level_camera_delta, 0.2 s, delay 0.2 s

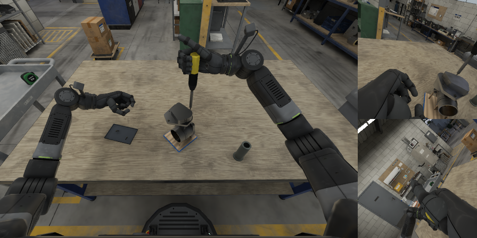R -1 231 395, -82 -1 -57, -57 -1 82, 0, tips 66 95 80, 22 48 75, 5 45 76, -11 44 75, -29 47 75. L -197 450 413, 78 55 -29, -35 0 -94, 7, tips 17 -31 107, 18 -63 108, 7 -44 74, -10 -40 66, -22 -39 59. Base. Head 0 50. Camera 1411, 0 78 63, 100 0 0

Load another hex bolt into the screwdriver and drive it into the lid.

R498503500500500499500t499501499i500500497m500500496r500501497l500500499 L500500500500500500499t500499499i500500500m500500500r500500500l500500500 B500500500
